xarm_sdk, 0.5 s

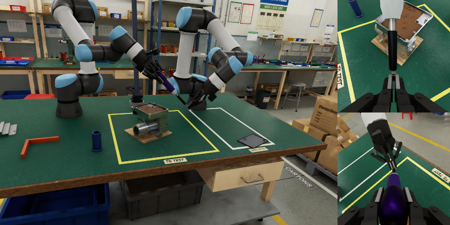R 428 27 305, 32 68 -66, 76 -60 -26, 34. L 492 170 183, -26 -58 -77, -91 42 -1, 3. Camera 1445 -292 544, -88 32 -36, 32 95 7
right.set_servo_cartesian([427.6, 26.6, 304.9, -158.8, -44.9, 36.3])
right.set_gripper_position(336)
left.set_servo_cartesian([492.0, 170.5, 182.7, -179.6, -39.6, -115.2])
left.set_gripper_position(29)

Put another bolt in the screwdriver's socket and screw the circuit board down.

right.set_servo_cartesian([430.7, 34.3, 296.0, -158.6, -45.0, 36.2])
right.set_gripper_position(237)
left.set_servo_cartesian([492.2, 171.5, 182.7, -179.6, -39.6, -115.2])
left.set_gripper_position(4)
